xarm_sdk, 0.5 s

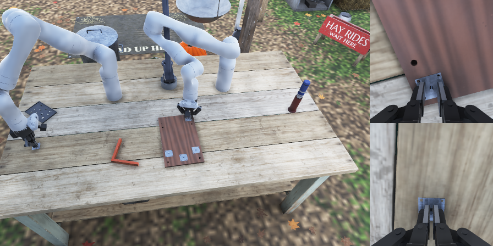R 373 -707 788, 0 0 -100, 99 16 0, 4. L 292 76 795, 1 -1 -100, -28 -96 0, 17. Camera 1171 -114 1844, -61 12 -78, 15 99 3
right.set_servo_cartesian([372.8, -706.8, 788.1, -179.8, 0.2, 99.0])
right.set_gripper_position(38)
left.set_servo_cartesian([292.2, 76.5, 795.0, 179.8, -0.4, -16.4])
left.set_gripper_position(173)

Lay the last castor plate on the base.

right.set_servo_cartesian([373.1, -701.2, 811.1, -180.2, 0.4, 98.5])
right.set_gripper_position(0)
left.set_servo_cartesian([293.2, 79.1, 817.9, 180.0, -0.4, -16.4])
left.set_gripper_position(179)
